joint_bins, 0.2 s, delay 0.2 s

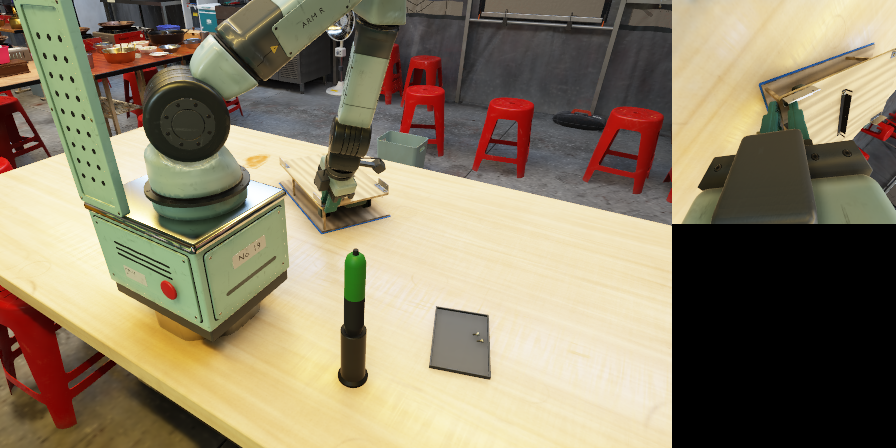R joints 38 50 20 137 -60 -15 -114, 345 -48 76, 24 39 -89, 48 75 46, 15. Camera -430 -567 579, 72 46 -51, 54 -84 -1

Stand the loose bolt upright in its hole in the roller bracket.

127 128 126 128 130 126 127 82
